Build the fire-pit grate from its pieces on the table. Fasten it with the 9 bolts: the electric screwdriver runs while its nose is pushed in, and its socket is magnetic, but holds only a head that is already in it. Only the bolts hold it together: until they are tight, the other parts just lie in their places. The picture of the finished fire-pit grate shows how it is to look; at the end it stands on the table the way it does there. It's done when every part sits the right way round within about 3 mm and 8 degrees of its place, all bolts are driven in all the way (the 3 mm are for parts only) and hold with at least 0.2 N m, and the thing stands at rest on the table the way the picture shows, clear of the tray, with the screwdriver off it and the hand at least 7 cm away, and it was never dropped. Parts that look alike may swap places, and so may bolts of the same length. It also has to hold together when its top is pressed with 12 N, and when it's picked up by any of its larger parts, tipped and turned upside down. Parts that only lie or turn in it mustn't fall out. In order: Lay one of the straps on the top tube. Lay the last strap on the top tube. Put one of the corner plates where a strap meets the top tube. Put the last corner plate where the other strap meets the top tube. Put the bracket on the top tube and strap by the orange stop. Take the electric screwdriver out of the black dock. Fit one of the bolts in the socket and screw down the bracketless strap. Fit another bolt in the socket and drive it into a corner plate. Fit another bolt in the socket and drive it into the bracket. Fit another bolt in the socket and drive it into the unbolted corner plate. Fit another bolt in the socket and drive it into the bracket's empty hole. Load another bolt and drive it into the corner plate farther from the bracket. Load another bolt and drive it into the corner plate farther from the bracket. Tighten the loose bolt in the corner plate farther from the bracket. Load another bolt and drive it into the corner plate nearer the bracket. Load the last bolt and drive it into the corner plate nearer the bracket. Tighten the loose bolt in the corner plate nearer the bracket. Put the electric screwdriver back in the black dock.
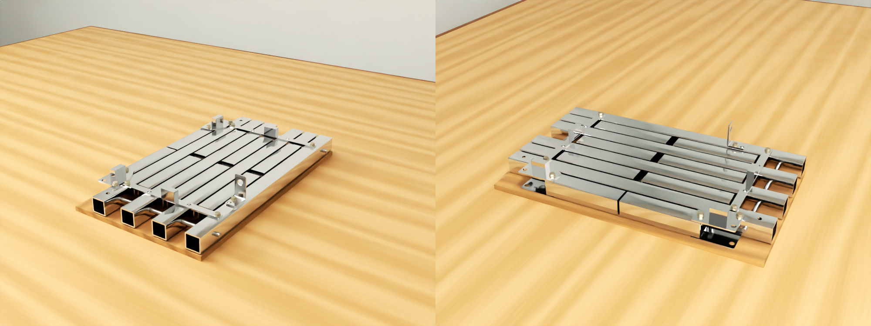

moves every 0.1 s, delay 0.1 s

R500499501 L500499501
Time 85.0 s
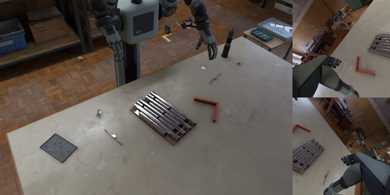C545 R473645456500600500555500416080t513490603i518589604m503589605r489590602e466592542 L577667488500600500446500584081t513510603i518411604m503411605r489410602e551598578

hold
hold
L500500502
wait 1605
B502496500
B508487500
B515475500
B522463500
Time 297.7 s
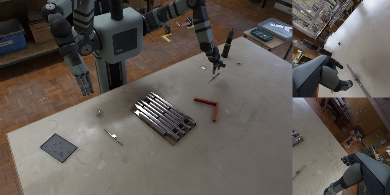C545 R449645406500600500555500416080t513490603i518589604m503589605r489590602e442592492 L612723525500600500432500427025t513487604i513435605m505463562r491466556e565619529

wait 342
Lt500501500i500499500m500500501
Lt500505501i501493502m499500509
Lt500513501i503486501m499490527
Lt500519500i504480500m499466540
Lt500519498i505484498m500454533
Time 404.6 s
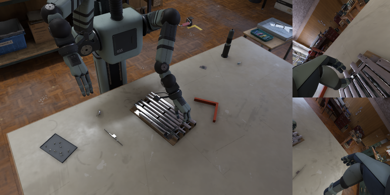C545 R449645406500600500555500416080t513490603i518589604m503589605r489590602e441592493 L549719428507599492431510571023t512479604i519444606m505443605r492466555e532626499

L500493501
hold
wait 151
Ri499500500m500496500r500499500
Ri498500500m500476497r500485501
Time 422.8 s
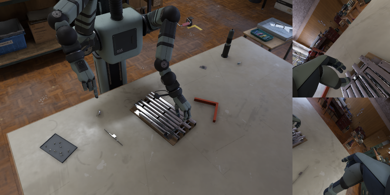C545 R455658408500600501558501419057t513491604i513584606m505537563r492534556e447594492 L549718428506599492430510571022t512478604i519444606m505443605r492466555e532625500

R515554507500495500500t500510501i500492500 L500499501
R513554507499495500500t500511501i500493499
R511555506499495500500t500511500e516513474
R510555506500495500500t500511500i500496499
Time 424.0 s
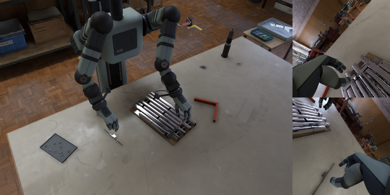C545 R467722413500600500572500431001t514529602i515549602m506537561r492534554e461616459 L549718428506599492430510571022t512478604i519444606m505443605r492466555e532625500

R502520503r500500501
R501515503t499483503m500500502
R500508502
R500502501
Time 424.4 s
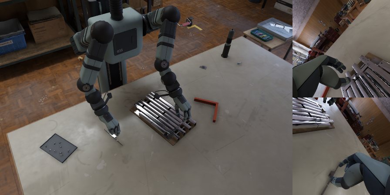C545 R468728414500600500572500431025t513514604i512565605m505537563r492534555e462621454 L549718428506599492430510571022t512478604i519444606m505443605r492466555e532625500

hold
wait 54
R500503501500499501500
R501508501500498501500
R501511501
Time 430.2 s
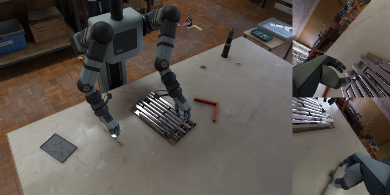C545 R468729414500600500573501432025t513513604i512566605m505537563r492534555e462622453 L549718428506599492430510571022t512478604i519444606m505443605r492466555e532625500

R501511501499499500500
R501510501
R501508501
R500505500
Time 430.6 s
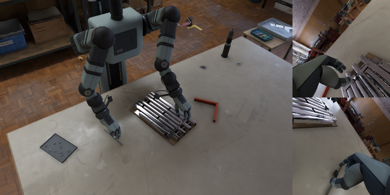C545 R468734414500600500574500433025t513513604i512566605m505537563r492534555e463626451 L549718428506599492430510571022t512478604i519444606m505443605r492466555e532625500

R498502499
R497499498
R497498498
R497498498
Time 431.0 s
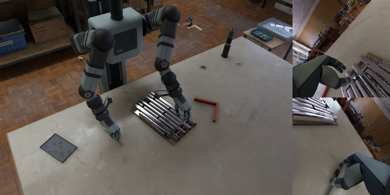C545 R467735413500600500574500433025t513513604i512566605m505537563r492534555e462626450 L549718428506599492430510571022t512478604i519444606m505443605r492466555e532625500

R497498497
R496499497
R496499498
R497496499
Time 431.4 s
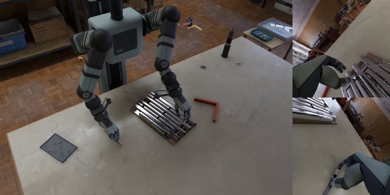C545 R466735411500600500574500433025t513513604i512566605m505537563r492534555e460626449 L549718428506599492430510571022t512478604i519444606m505443605r492466555e532625500

R499491500
R500484501
R500479501e502487512
R500477501
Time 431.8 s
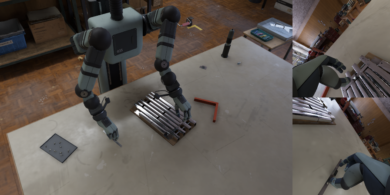C545 R465730411500600500574500433025t513513604i512566605m505537563r492534555e460622452 L549718428506599492430510571022t512478604i519444606m505443605r492466555e532625500

R500480501
R499486501
R499493501
hold
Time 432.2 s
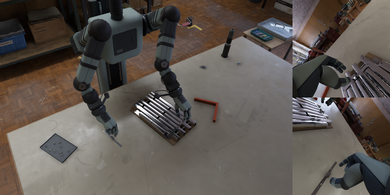C545 R465723411500600500574500433025t513513604i512566605m505537563r492534555e459618455 L549717428506599492430510571022t512478604i519444606m505443605r492466555e532625500

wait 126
Rt500499500i500501500
Rt500495501i501506501m499500508
Rt500487501i504515501m499508525
Rt500481500i505517500m499532539
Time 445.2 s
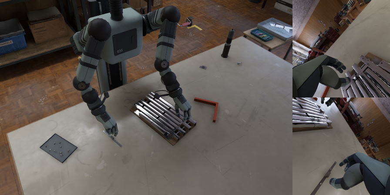C545 R465723411500600500574500433033t513508605i513572606m505537571r492534555e459618455 L549718428506599492430510571022t512478604i519444606m505443605r492466555e532625500

Rt500481498i505517498m500545535
Rm501544519
Ri503506499m501528504
Rm501513499
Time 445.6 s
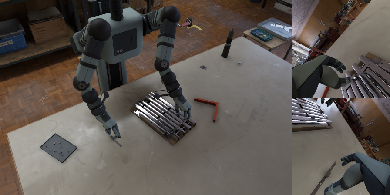C545 R465723411500600500574500433080t513490603i519589604m505584606r492534555e459618455 L549718428506599492430510571022t512478604i519444606m505443605r492466555e532625500

hold
hold
Rm500501500
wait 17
R500497501500501500500
R501490501500505500500
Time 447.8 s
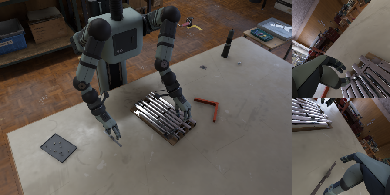C545 R465723411500600500574500432080t513489603i520588605m506590605r492534555e459618455 L549718428506599492430510571022t512478604i519444606m505443605r492466555e532625500

R501486501500511500500
R501488503499519500500e514490522
R501493503499525500500t500508501i500497500m500497500e513490523
R501498502499528499500t500511501i500494500m500494500e510491521
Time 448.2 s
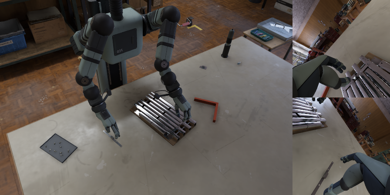C545 R465719411500600499555500416080t513491603i520587605m506589605r492534555e464613464 L549717428506599492430510571022t512478604i519444606m505443605r492466555e532625500

R500502501499530499500t500514501i500491500m500491500e508494518
R501504501499530500500t500512500i500491499m500489500e509497514
R501504501499530500500t500512500i500492499m500489500e508500510
R501504501499531500500t500512500i500491500m500488500e506502504
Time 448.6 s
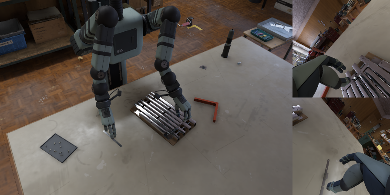C545 R466720411500600499515499401057t513506604i520575605m506577605r492534555e467611470 L549717428506599492430510571022t512478604i519444606m505443605r492466555e532625500

R500504501498531501500t500512500i500490500m500489500e503503498
R500503501498530501500t500512500i500489500m500488500e500505492
R499504501499530500500i500488500m500488500e498508487
R499505501499529500500t500502500i500490500m500490500e499510484
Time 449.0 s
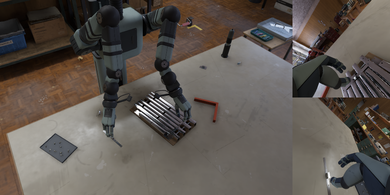C545 R466722411499600497477497403034t513518604i520565605m505565605r492534555e466613467 L549718428506599492430510571022t512478604i519444606m505443605r492466555e532625500

R500505501499527501500t500502500i500496500m500495500
R500504500499523501500t500499500m500499500
R500504501499520501500t501512497i499495499m500495498r500500499
R500505501499516500500t502525492i499488497m499488496r500500497
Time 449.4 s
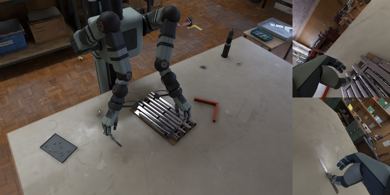C545 R466724411497600497443496418025t513520604i520559605m505558605r492534555e469617464 L549718428506599492430510571022t512478604i519444606m505443605r492466555e532625500

R499508501499512500500t503530487i498484495m499485493
R499510501500506500500t499492502i501503501m500503501r500500501
R499510501
hold
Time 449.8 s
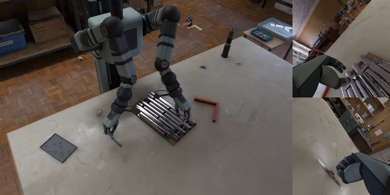C545 R466728411497600497432496427009t513531602i519553604m505553603r492534554e471621462 L549718428506599492430510571022t512478604i519444606m505443605r492466555e532625500

Rm500504502
R500499501t500497501
hold
hold
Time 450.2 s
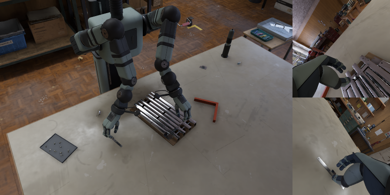C545 R466729411497600497432496426022t512522605i520557605m505557605r492534555e471622462 L549718428506599492430510571022t512478604i519444606m505443605r492466555e532625500

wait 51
R499504501500501500500e499506494
R498509501499502500500e499511489
R499513501
R499512501e500513488
